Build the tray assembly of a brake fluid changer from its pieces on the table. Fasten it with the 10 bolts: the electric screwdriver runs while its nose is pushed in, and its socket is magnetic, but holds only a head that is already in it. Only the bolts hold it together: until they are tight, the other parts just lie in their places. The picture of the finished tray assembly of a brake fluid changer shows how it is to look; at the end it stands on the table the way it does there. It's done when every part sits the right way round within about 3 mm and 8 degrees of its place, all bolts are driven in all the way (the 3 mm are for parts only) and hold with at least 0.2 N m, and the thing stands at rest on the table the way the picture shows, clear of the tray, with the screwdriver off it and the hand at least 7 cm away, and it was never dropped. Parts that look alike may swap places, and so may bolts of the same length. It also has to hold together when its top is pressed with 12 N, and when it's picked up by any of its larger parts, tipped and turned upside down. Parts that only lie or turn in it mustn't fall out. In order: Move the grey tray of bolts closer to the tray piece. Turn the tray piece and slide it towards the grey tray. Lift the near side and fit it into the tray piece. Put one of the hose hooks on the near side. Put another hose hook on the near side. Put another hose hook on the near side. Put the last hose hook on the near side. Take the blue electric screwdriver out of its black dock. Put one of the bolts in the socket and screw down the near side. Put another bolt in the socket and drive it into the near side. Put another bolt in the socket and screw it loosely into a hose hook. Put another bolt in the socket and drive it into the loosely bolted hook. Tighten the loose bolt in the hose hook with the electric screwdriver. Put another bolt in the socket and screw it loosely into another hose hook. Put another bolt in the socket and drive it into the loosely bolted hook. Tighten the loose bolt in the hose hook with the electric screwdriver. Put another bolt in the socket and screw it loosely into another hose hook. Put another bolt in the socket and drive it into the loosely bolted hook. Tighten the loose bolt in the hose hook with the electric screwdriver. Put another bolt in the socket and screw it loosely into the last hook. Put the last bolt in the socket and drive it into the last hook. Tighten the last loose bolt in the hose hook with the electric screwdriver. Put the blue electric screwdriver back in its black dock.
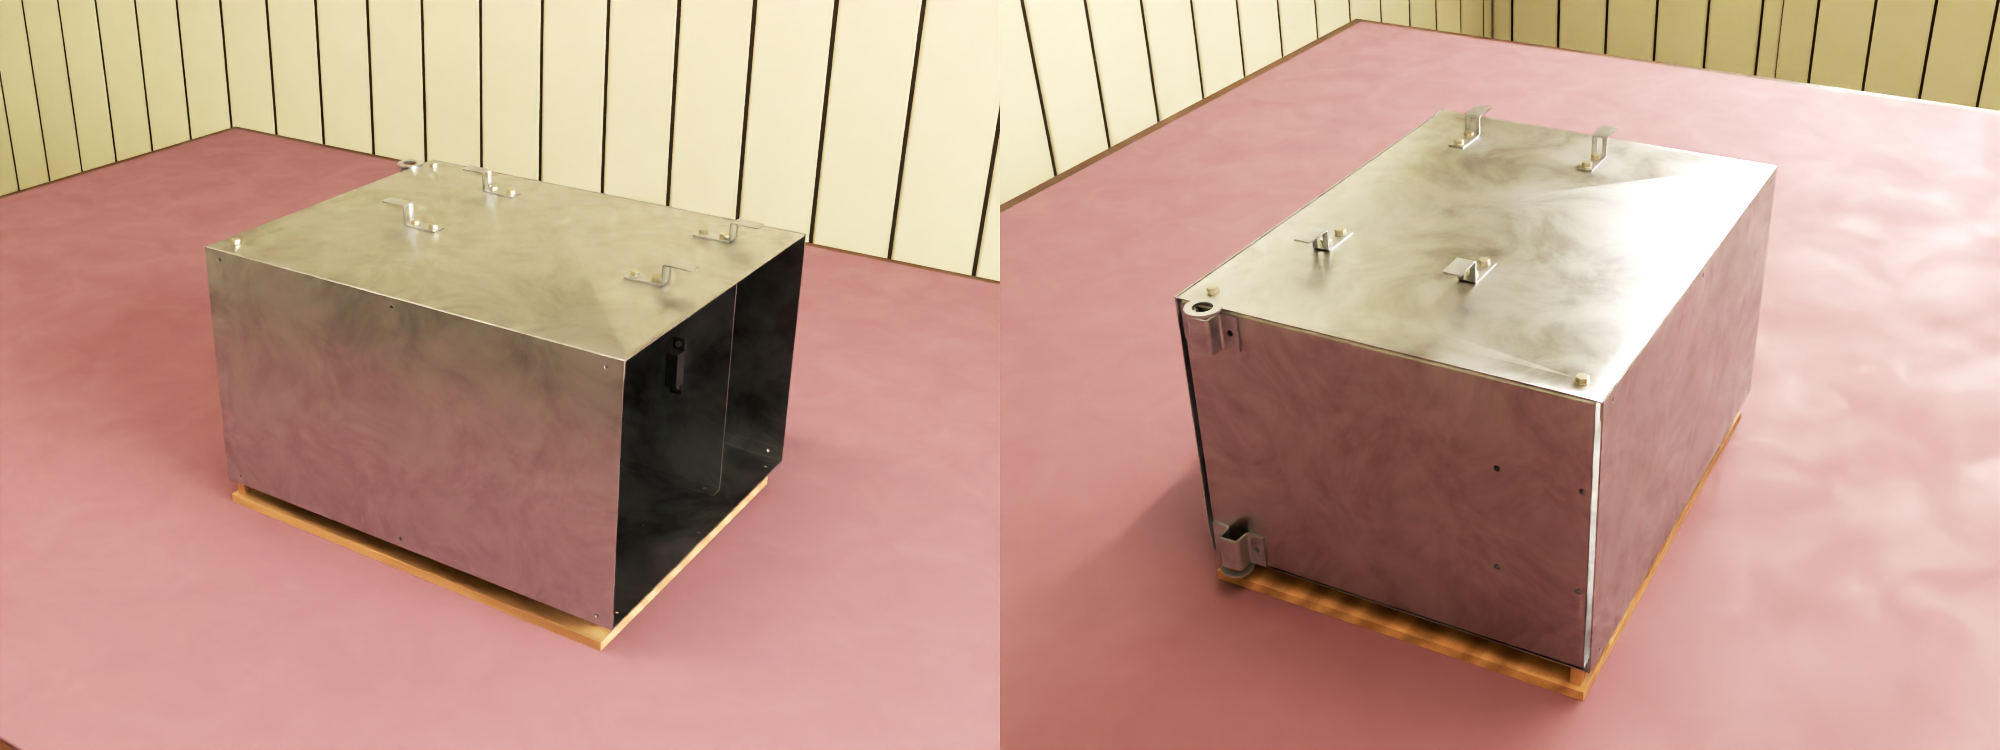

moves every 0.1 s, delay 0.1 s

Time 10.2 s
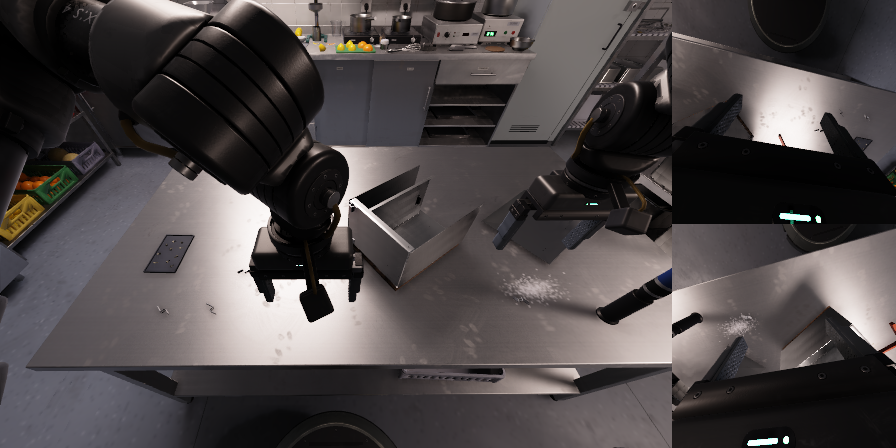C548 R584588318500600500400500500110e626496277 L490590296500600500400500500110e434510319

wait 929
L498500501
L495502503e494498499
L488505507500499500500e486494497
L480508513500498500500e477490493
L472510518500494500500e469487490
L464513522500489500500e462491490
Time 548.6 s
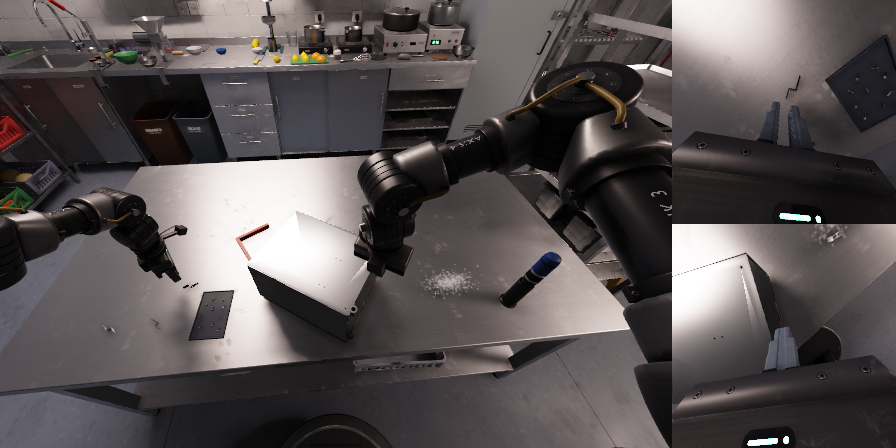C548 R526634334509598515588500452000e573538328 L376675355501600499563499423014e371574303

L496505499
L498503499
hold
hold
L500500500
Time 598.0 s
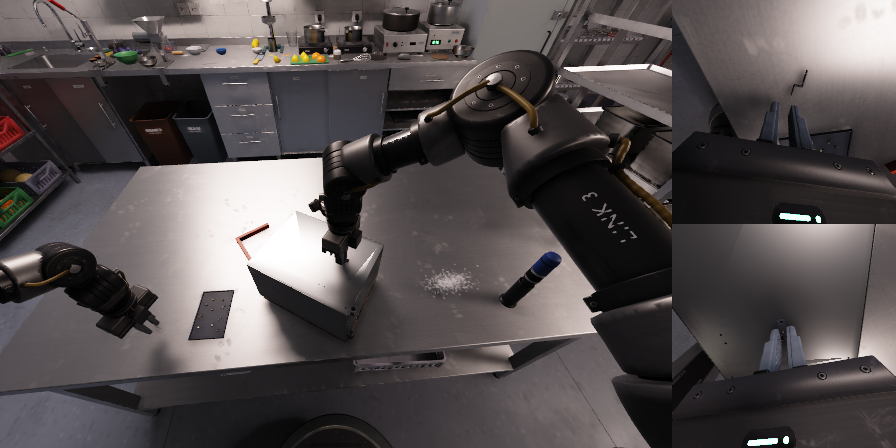C548 R503641348500600500547500588017e549535327 L374678319501600500533499594014e350578271

L498513506500501500500
R500500500 L498517506
L498518505500501500500
R500498500 L499515503
R500493500 L500511501
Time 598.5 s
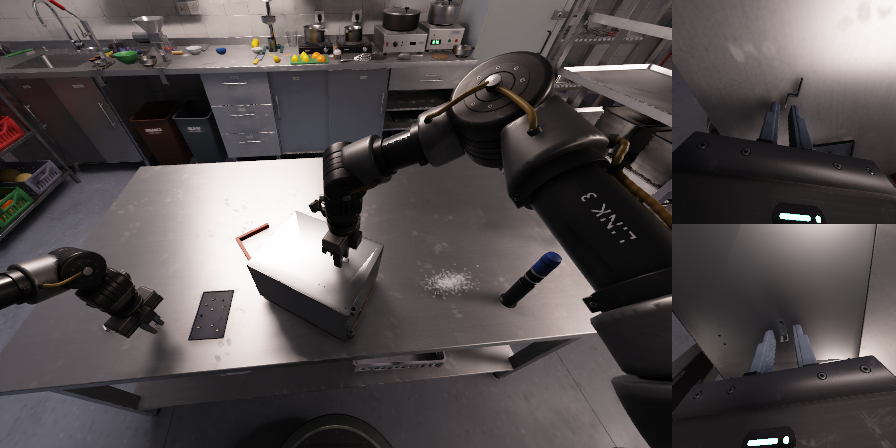C548 R503641348500600500547500588025e549535327 L373685321501600500534500594014e352582274

R500488499 L500507500500500501486
R500486499 L500503500
R501488500 L501501500
hold
hold
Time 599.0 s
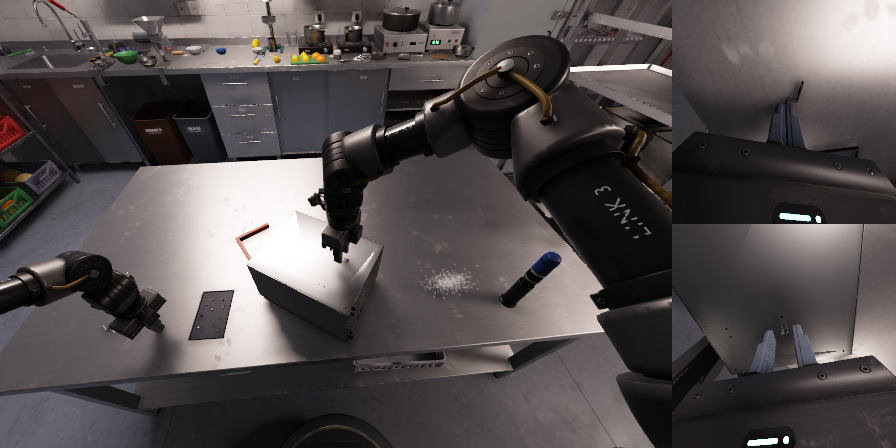C548 R503636348500600500547500588025e550532327 L373687321500600500534500594000e353583275

R500500500 L500500500
hold
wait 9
R500499500500501500500 L501499500
R501497500500503501500 L503495501
R501495500501507502500 L507488503
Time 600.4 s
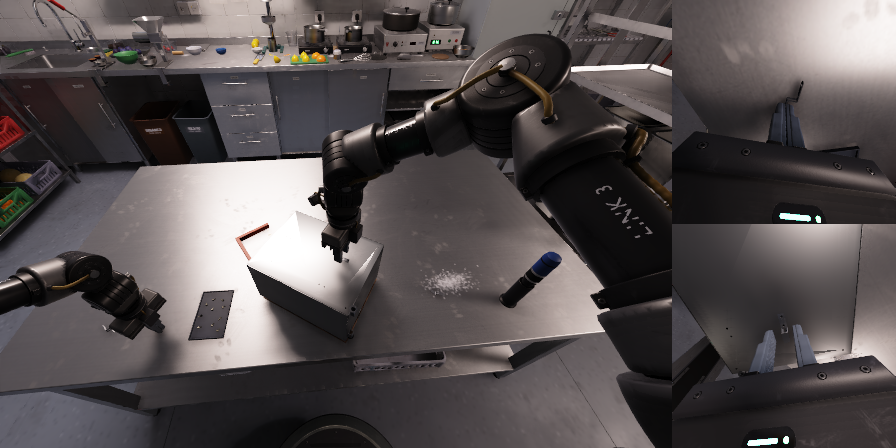C548 R503636348500600500549500587025e551531326 L373687321500600500534500594000e353583275

R502492501502514504500 L514479505501499499500
R502490501502522506500 L520471507501497498500
R503489502503530508500 L527464509502494496500
R502489501502535510500 L533462512503491495500
R502490502502538511500 L538462513503488493500
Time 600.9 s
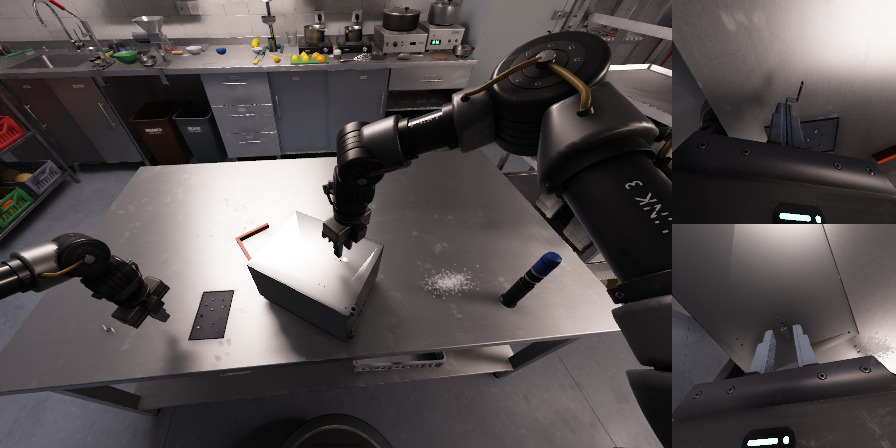C548 R503631349492600505576503565025e559531327 L382674324504600503529496596000e352579275

R501491502500539512500 L541464514504486491500
R501492502499540513500 L543465515504484490500
R501492502498540515500e530509499 L544466515504482488500
R501492502497539515500 L544467516504481487500e502494508
R501492502496539516500 L545468517503480486500
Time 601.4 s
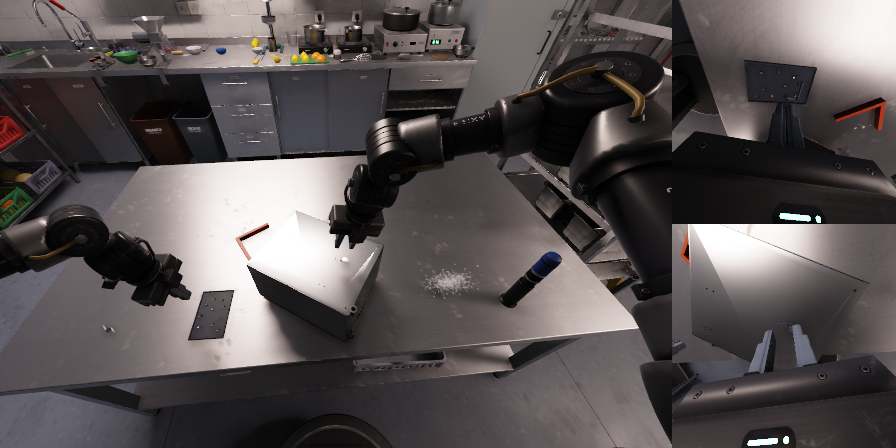C548 R504626350475595517596526496025e577535327 L406654332520597514497486599000e352575279

R501493502494538517500 L546469517502480484500
R502493502493538518500 L548470517502480483500
R502492502492537519500 L548470517501480482500
R501492502491537520500e526514495 L548469518501480482500
R501492502489537521500 L548470518500480481500
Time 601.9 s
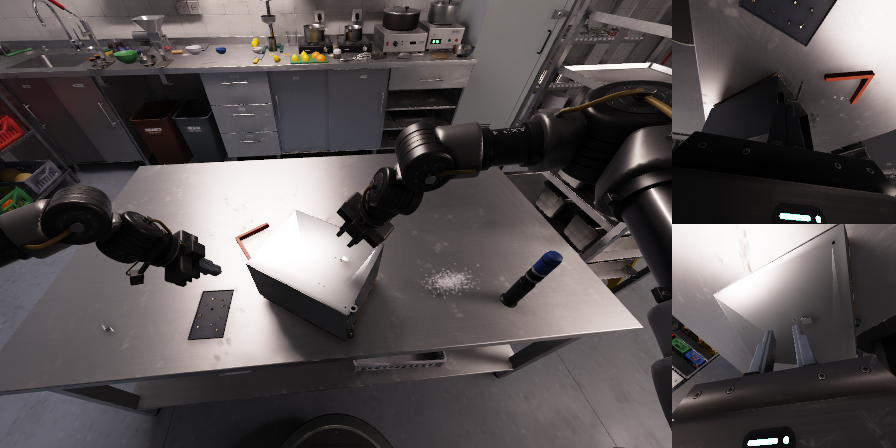C548 R505622351460588527561548436025e591543325 L429638341539588527459490591000e355575284

R502492503488536522500 L548471518499480480500
R502493503487534522500 L548472517498481480500
R502493503486533523500 L548472517497483480500
R502493503485532523500e523518491 L548473516497484480500
R502492503484531524500 L549474517497485480500
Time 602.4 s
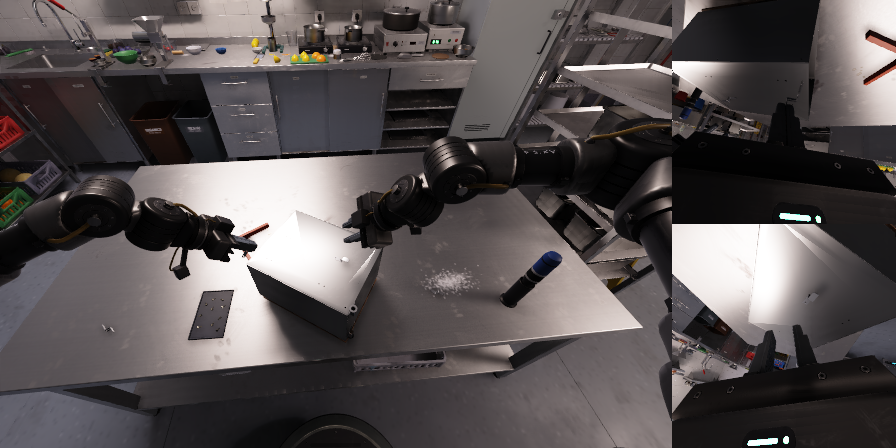C548 R505619352448578536500542409025e601551323 L451625349555575538434510575000e361578290

R502491503484530525500 L550474518496486480500
R502493503483529525500 L550478517496488482500
R502491505482528526500 L551477518496489483500
R501492506481526527500e518521488 L550480518496491484500
R500493506481524527500 L547486517497493487500e532514523
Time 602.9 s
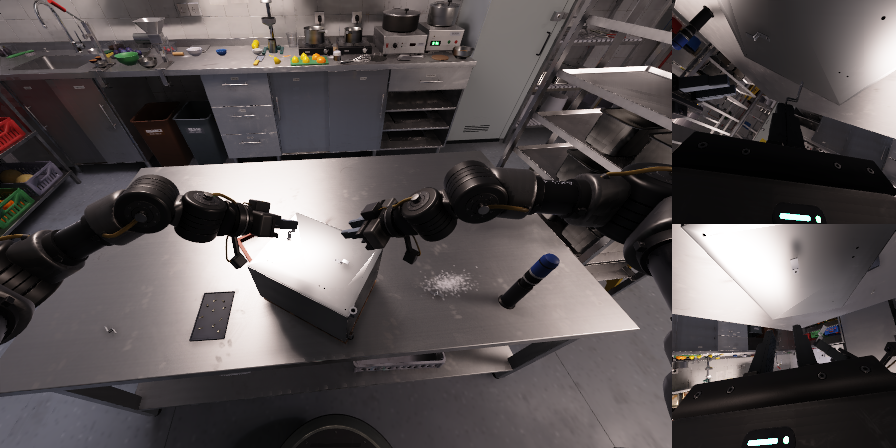C548 R507616355436563545440496420025e613565316 L479614359567557547427540556000e377588303

R497494506481522526500 L544490515498494490500
R496494508483518523500 L539495514499496493500
R495498508486514518500 L532502510499498495500
R495499507491510512500 L523505507
R495501504495506507500 L515505505
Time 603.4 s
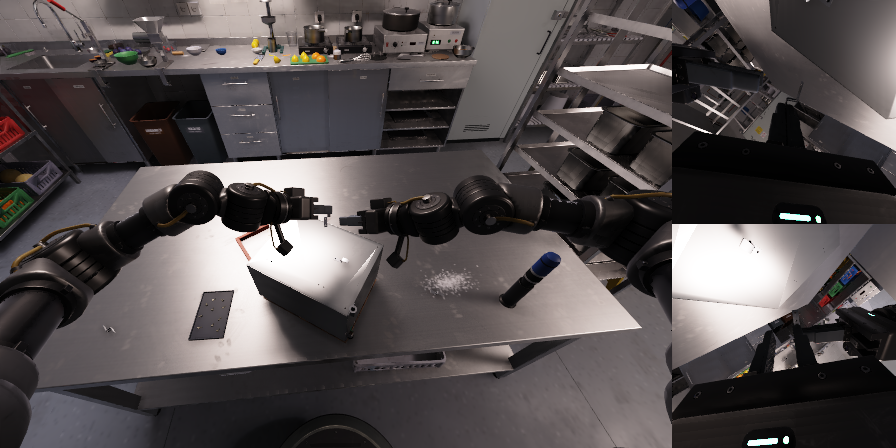C548 R505613358430552549429455446025e616572312 L497611365571550550429550550000e389592310

R496501502498502504500 L508503503
L505502501
R499500500
hold
L500500500
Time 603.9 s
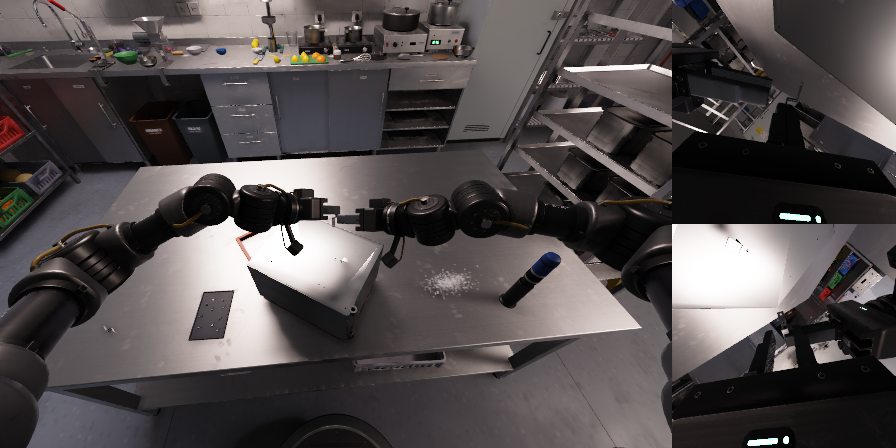C548 R504614359429550550430450450025e616575312 L500613366571550550429550550000e394594311

hold
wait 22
R499500501
R497502502
R495504504
R492506506
